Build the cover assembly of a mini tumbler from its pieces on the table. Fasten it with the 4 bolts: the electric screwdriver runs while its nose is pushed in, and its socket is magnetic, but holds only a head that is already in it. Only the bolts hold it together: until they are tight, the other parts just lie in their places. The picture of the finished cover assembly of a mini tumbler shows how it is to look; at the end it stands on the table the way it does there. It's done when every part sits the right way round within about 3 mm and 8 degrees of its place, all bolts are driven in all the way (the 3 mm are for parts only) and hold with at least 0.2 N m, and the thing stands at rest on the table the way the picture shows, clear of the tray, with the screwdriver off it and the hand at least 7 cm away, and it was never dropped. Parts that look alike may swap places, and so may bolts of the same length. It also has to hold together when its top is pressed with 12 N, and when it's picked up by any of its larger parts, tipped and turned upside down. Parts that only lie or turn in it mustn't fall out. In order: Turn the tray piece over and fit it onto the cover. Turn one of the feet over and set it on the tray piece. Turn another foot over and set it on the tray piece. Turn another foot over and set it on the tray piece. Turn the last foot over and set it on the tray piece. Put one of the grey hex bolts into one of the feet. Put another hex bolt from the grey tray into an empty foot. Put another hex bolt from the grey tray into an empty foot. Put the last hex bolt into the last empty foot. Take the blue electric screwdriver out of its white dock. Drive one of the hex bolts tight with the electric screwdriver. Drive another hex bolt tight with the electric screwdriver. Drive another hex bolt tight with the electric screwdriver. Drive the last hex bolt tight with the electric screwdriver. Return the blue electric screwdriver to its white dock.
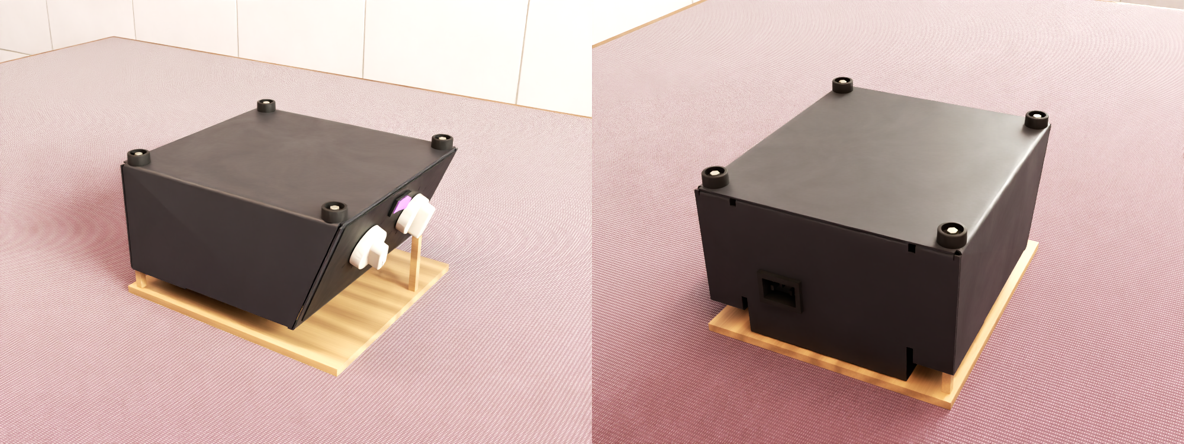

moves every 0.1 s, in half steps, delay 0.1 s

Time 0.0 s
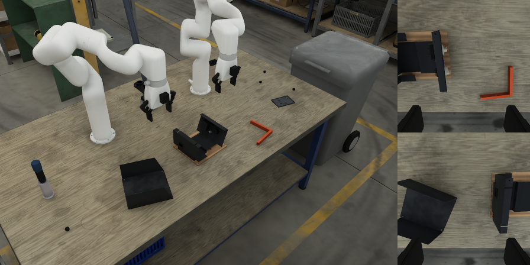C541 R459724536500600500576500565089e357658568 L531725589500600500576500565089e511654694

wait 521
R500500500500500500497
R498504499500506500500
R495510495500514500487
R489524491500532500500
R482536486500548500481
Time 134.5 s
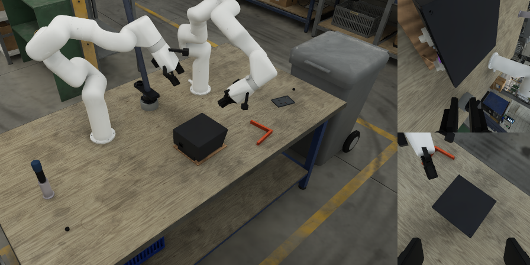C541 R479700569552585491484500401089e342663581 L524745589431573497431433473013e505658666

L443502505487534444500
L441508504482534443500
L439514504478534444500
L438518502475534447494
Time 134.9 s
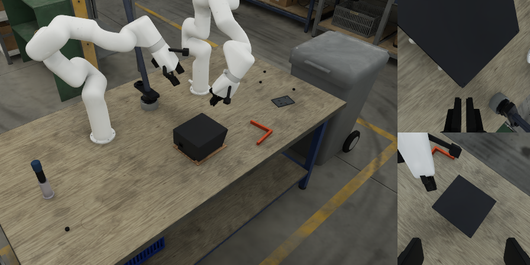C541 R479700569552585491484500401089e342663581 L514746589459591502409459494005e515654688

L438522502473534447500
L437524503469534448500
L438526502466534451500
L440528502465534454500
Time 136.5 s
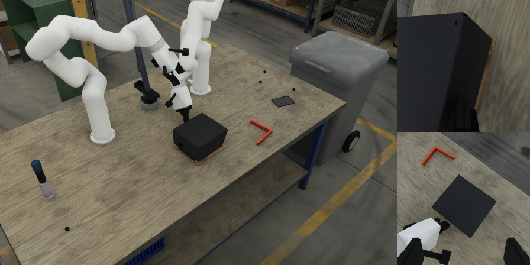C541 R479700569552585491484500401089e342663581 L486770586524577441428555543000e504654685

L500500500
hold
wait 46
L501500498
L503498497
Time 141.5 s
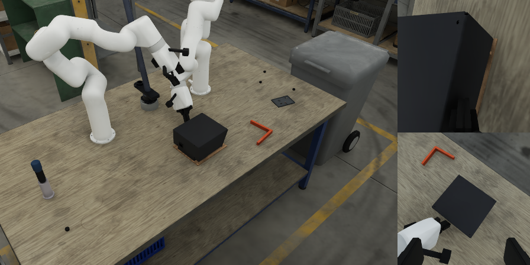C541 R479700569552585491484500401089e342663581 L486770585524577441428555543000e504654685

L505498496
L505498496
hold
hold
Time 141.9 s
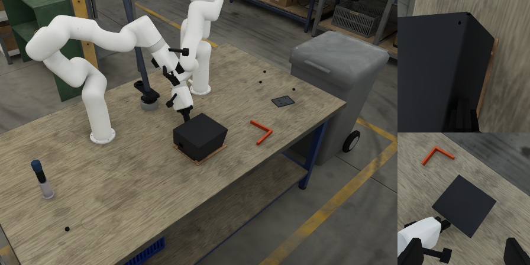C541 R479700569552585491484500401089e342663581 L486769585524577441428555543000e504654685

hold
L501500498
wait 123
L501500502
L497498505
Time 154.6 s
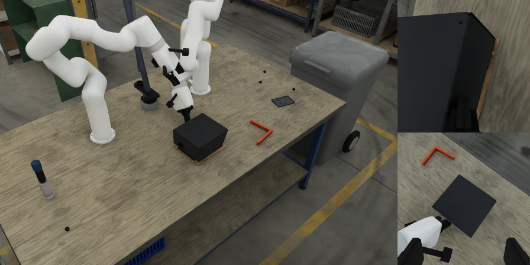C541 R479700569552585491484500401089e342663581 L487769585524577441428555543000e504654685

L492494510
L488484516500498500500
L492474523501492502500
L506472531501482504500
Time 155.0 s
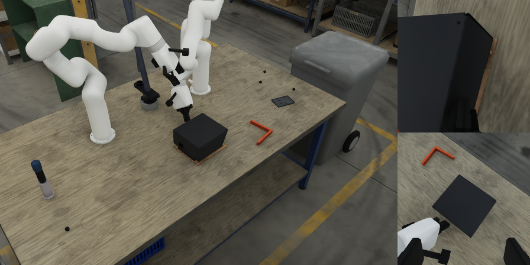C541 R479700569552585491484500401089e342663581 L485767587524577441427555542000e506654690

L525480545502466508514
L543494559503450510507
L557506565501438512500
L568514568501430512500
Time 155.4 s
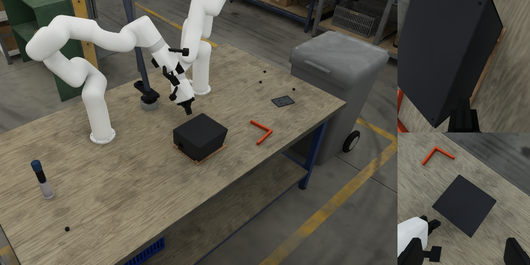C541 R479700569552585491484500401089e342663581 L491764597534579450416550521006e510655701

L575514571501426512500e520508534
L574514573501424512505
L572514574499424511506
L571512572498424507500
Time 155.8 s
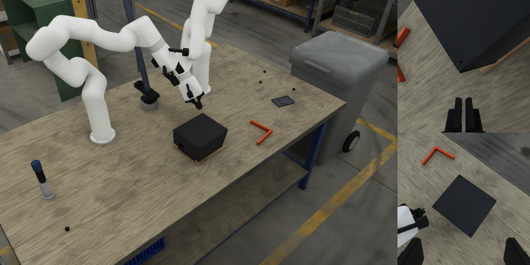C541 R479700569552585491484500401089e342663581 L505767612547583471412541476009e514656709

L570512568499426504500
L571508570499424504500e501506518
L572510574499424502504
L569510572496424501500
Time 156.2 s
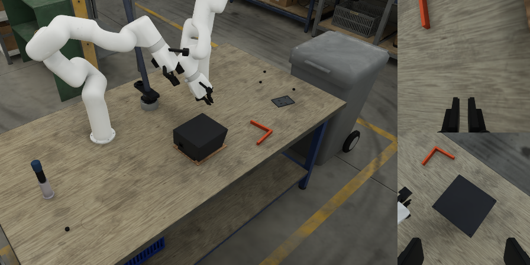C541 R479700569552585491484500401089e342663581 L519769627552585496435537434011e514658714

L569514570498426499500
L569516572497424497500
L568516573499426496505e484496496
L568514573498426494500
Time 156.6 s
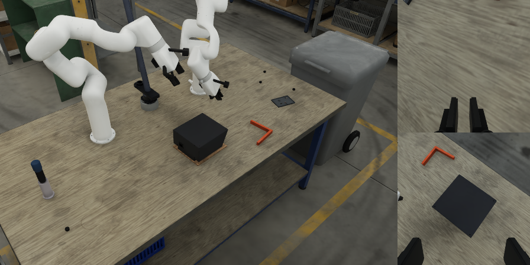C541 R479700569552585491484500401089e342663581 L532772642548585521478535409015e510658716

L566510569498428492500
L566510567500428492500
L568510566499428490504
L571512570501426489500
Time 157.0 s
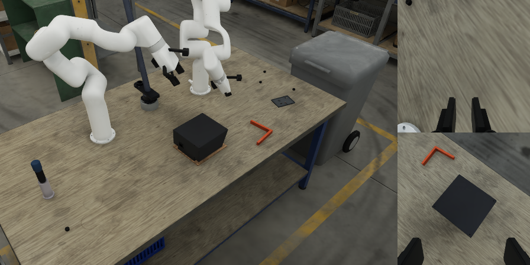C541 R479700569552585491484500401089e342663581 L547775658533583544533534412023e506657712

L569510572501424487500
L566508573503426487500e508490454
L566508575502426485503
L572510574504426482500
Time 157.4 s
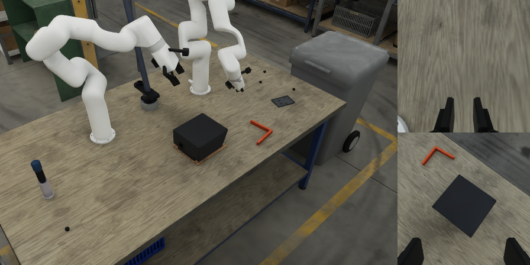C541 R479700569552585491484500401089e342663581 L558777672514581557571531437024e507654702

L574510573505426482500
L575510571506428484500
L575512571506428484500
L576516573507430481500
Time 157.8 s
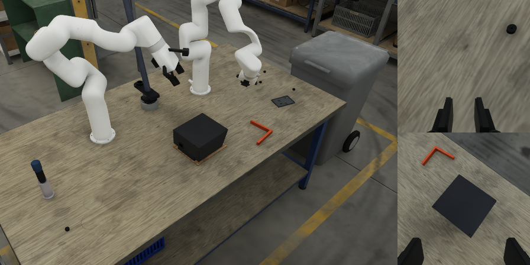C541 R479700569552585491484500401089e342663581 L573779687491578561596523484026e516655685

L574518575509430481500
L573516571509432481500
L572514567509432481500
L565512563510438483500
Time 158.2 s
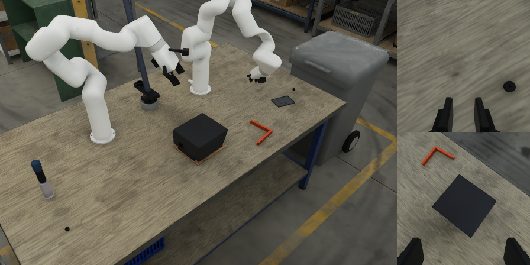C541 R479700569552585491484500401089e342663581 L588782703471577557593510534026e531662669

L551510550509452487500
L537508538506466490500
L522504521502480493500
L509500510
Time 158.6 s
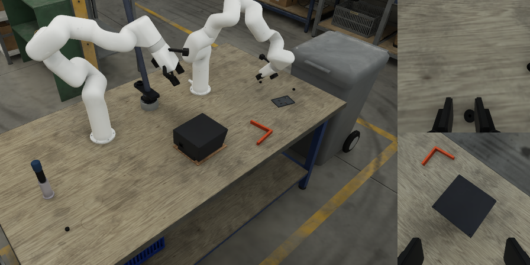C541 R479700569552585491484500401089e342663581 L597784713459576550578500562026e542669665

L504500501
L500500500500500500500
hold
hold
hold
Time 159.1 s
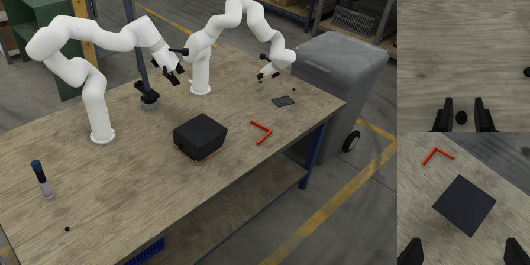C541 R479700569552585491484500401089e342663581 L598784713459577550577500564026e542669665

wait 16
L499504498
L499510496
L498516494
L499522496
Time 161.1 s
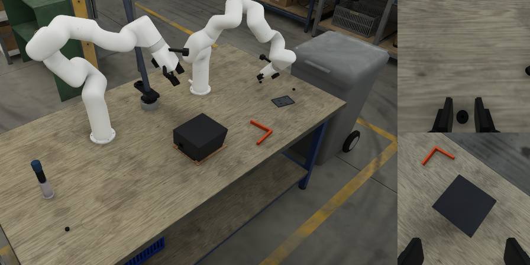C541 R479700569552585491484500401089e342663581 L598786713459577550577500564026e543670664

L499522496
L499518498
L501508498
L500504500
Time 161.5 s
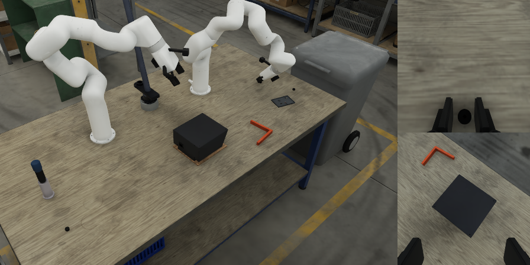C541 R479700569552585491484500401089e342663581 L597789712459576550577500564026e544672663

hold
hold
L500500500500500500486
hold
hold
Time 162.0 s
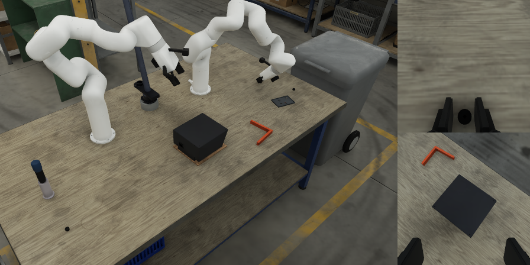C541 R479700569552585491484500401089e342663581 L598789712459577550577500564024e544672663

hold
hold
hold
L500500500500500500494
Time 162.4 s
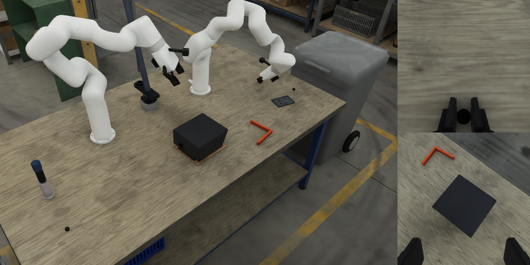C541 R479700569552585491484500401089e342663581 L598789712459577550577500564016e544672663

hold
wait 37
R502502501504504499500 L500494500
R505504503510508497491 L502488501
R512510505520518497500 L498478492499500502500
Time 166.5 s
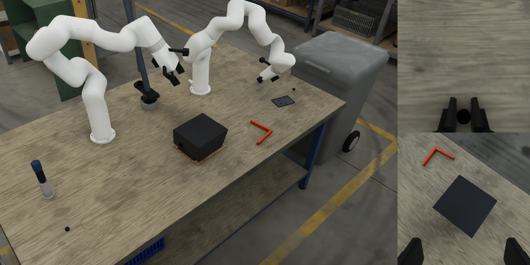C541 R480701569553585493480504402085e342663581 L598788712459577550577500564016e544671663

R520516505529528494483e514492496 L488468480498500507500
R527524507540538493500 L474460459495502514500
R529530509546544494490 L458458445494504522500
R531532508551548496500 L446458425491504529500
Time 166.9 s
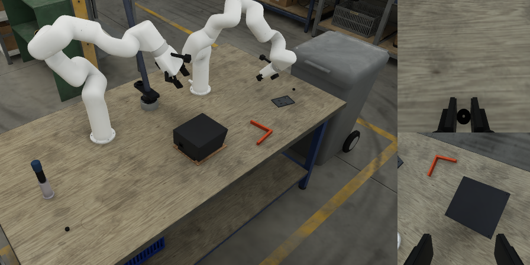C541 R484705571554584501458528414066e346661581 L593781705454575548578508563016e539668665

R533532508553548496487 L441460414490504532500
R533530508553546498500 L440462411488502532500
R534532509554548500488 L442462408486502533500
R534530509552546502500 L442462410484502533500
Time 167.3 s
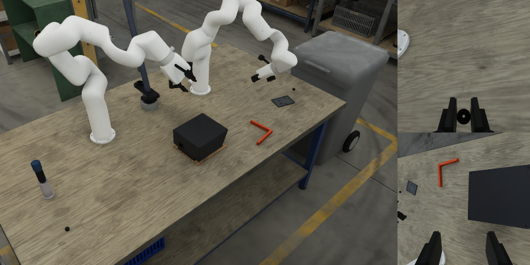C541 R491712573556581514434554449047e353658581 L582773687440568543575529559016e535666665

R533532508553546504488 L441464406484502533500
R535532505554544506500 L441462406484502533500
R534528509552544509490 L442464408484500533500
R534528511553542511500 L442462410482498532500
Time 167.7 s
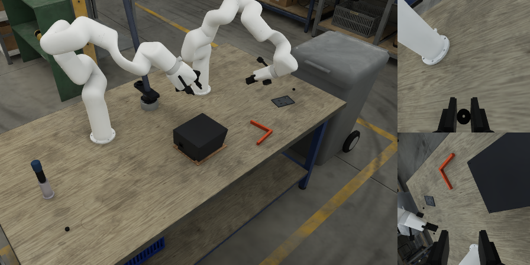C541 R499719575558577526420560501029e362656580 L569764666426557536566554552016e534666663

R534530509553542512496 L440462411482498532500
R533532508556542514500 L440460409480498532500
R533530508556542516500 L444460408480498532500
R533530506555540518500 L446462409479496531500
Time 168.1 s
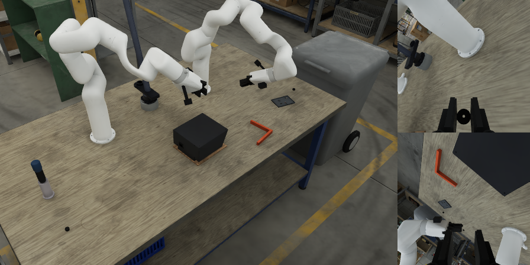C541 R505724577558572537420544541026e372654579 L559757649416546529555571544016e534667660

R533528508553538521500 L442462410479496529500
R529528509551536521500 L437464407479494529500
R524524506545530519500 L440466409479494529500
R519518503535522513500 L444466409477492529500
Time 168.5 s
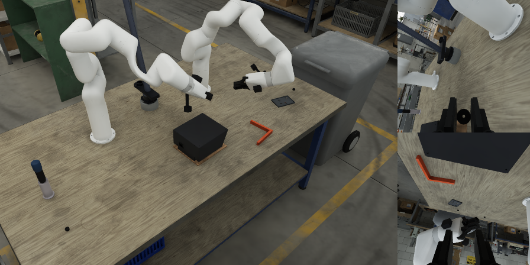C541 R511730578558566548431508572026e382654579 L547749629407532520537588531016e534668658

R514516505524516510500 L444462408476492527500
R507506502512510505500 L444458408476490525500
L441456406476490525500
L441456412478490525500
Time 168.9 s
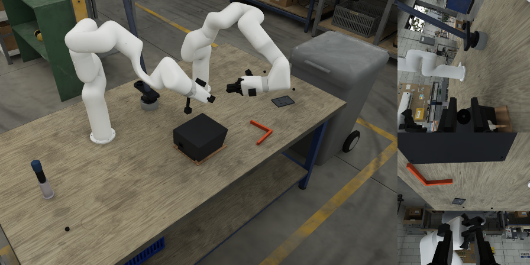C541 R513732579558564549435500576026e385654580 L537741612403520511522596519016e533669655

R500500500500498500500 L441456412478488525500
L444458418477488523500
L453464426479488520500
L463472442484490517500
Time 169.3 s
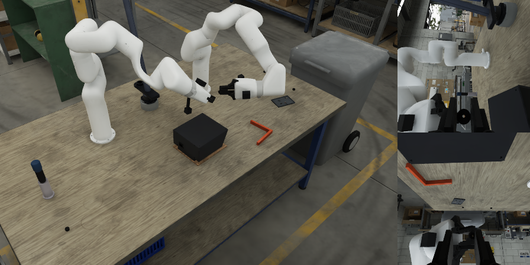C541 R513732579558564550435500576026e385654580 L525732594400505502505600502016e532670654

L474482459489492511500
L490492480
hold
hold
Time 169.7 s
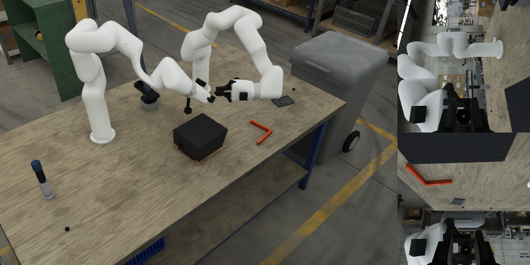C541 R513732579558564550435500576026e385654580 L523730590400502499502600499016e531670653

L500500500
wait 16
R501500504
R504498507
R508498514
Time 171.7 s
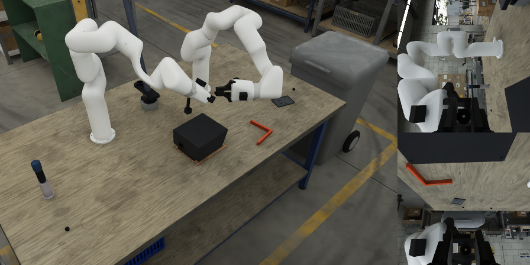C541 R513732580558564550435500576026e385654580 L523730590400502499502600499016e531670653

R514496519
R516496521
R517496516
R512498507
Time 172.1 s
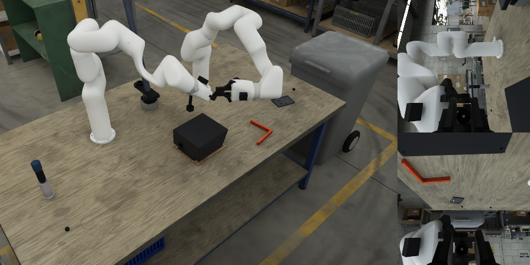C541 R516731583558565550435500576026e387654580 L523730590400502499502600499016e531670653

R508500506
hold
hold
R500500500500500500486
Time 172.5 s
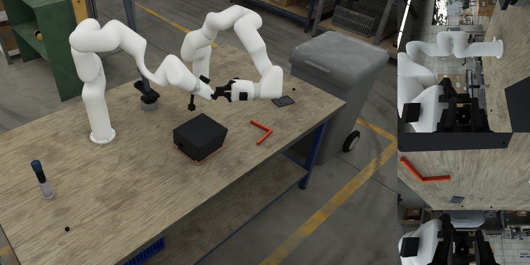C541 R517731584558565550435500576026e388654580 L523730590400502499502600499016e531670653

hold
hold
hold
hold
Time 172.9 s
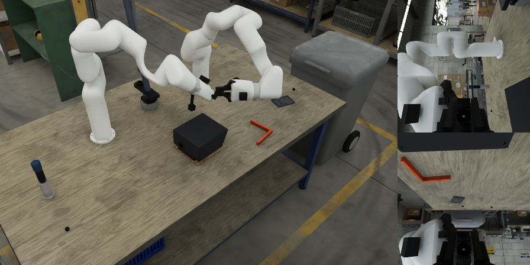C541 R517731584558565550435500576016e388654580 L523730590400502499502600499016e531670653

hold
R498500501500500500494
hold
hold
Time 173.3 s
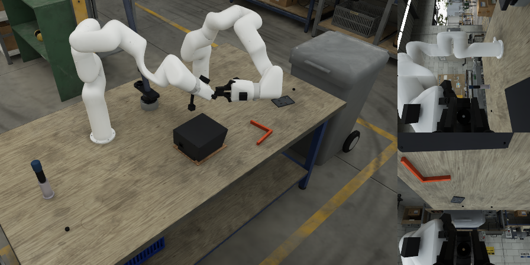C541 R517731584558565550435500576016e388654580 L523730590400502499502600499016e531670653

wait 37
L502500499500500500515
L502500499500500500510
hold
hold
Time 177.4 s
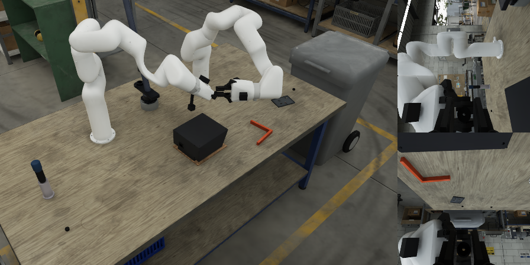C541 R517731584558565550435500576016e388654580 L523730590400502499502600499026e531670653

R499500496 L501500502
R494500493 L505502505
R484504488497500503500 L518504514
R473510485492496508500 L534508526503502497500
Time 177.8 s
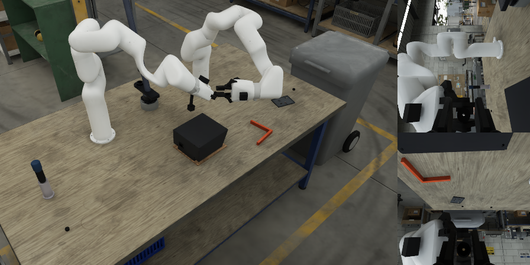C541 R515731583558565549435500576016e387654580 L525730591400502499502600499026e532670653

R462518481484492519500 L550514540508504492500
R453526480473486530500 L561522550512506484500
R444536478462480542500 L574530559515508479500
R440544477453478548500 L581534563516510477500
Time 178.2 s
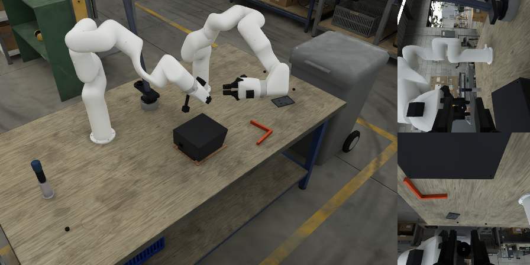C541 R506736579540582540428501569016e385654580 L537735601401511503512599507026e535671654

R436546478447478550500 L579536563518512476500
R432546479443476549500 L581538567518512474500
R434540479440476547500 L582538567517512472500
R434540479438476546500 L587538568517512471500
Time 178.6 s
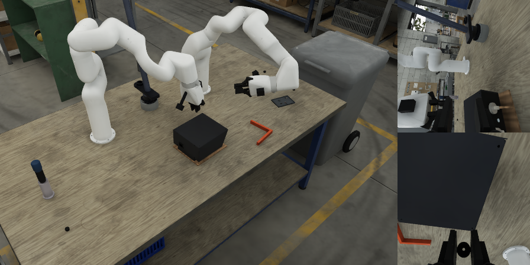C541 R493745573507599509418501557016e387654581 L552742615404527512529594518026e540674654

R436540480437476542500 L586536566517512472500
R436542480434476541500 L585536568515512473500
R441542481437476536500 L582536567515512473500
R450538483442478530500 L581536563515514471500
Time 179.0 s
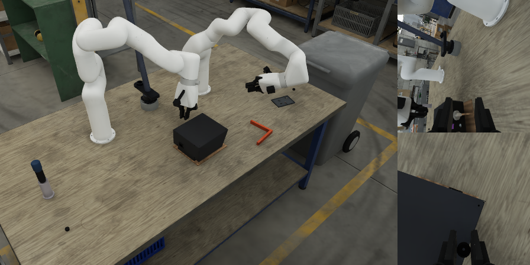C541 R479755568483590460408500540016e392655584 L571750631413543524549583526026e544677653

R461532486452484523500 L581538561515512471500
R473522493463488516500 L583540562512512470500
R484510496477492508500 L586540564512512470500
R494504500 L586540566512512470500
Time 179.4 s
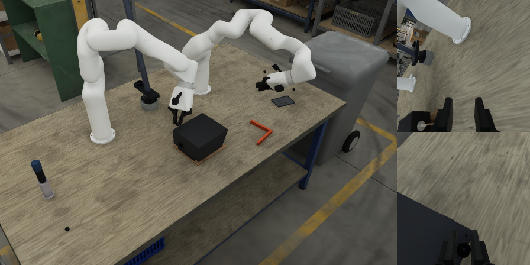C541 R475758566479577440406500533016e397656586 L586757643424555534564571529026e547680653

L584540566513512472500
L582540565512512470500
L582538558510512468500
L584538566510512468500
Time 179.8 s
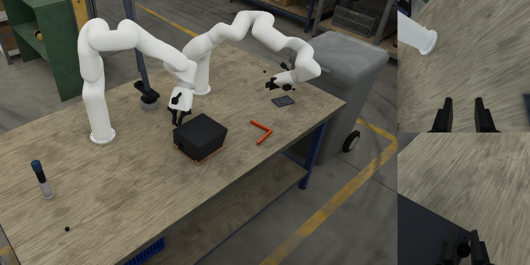C541 R474758566479577439406500533016e397656586 L605766658441566546581551530026e549682653

L583538569511512470500
L582536567510512468500
L582536565510512468500
L583532569508512469500
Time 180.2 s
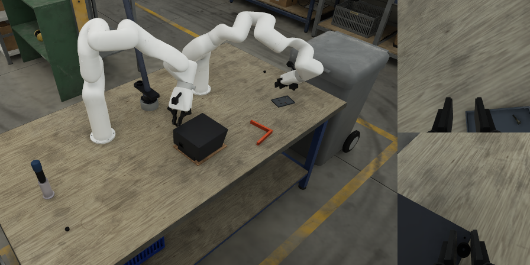C541 R474758566479577439406500533016e397656586 L619772671456572554590534527026e551684653

L584532572508512467500
L586534574506512467500
L582534565506512469500
L574532559505512472500
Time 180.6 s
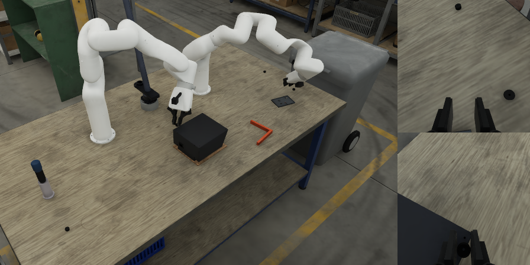C541 R474758566479577439406500533016e397656586 L636778686476576561597513522026e554687654

L560526544503510474500
L542520532503506481500
L526514520501504487500
hold
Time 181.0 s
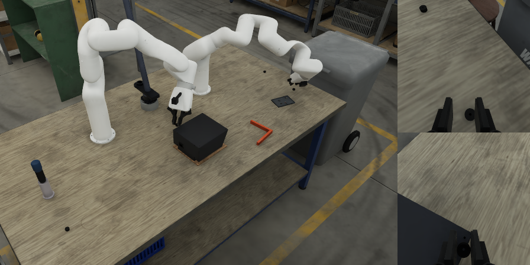C541 R474758566479577439406500533016e397656586 L645783693488576563598500518026e556689654

L504500501
hold
hold
hold
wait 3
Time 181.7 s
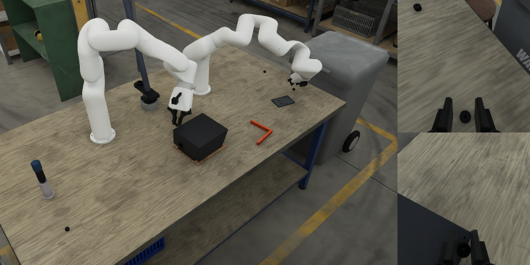C541 R474758566479577439406500533016e397656586 L645783693489577563599499517026e556689654

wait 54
R499500498 L500502500
R496502495 L502508499
R495506489 L504514499
R491510484 L503522497
R491512484 L505524495
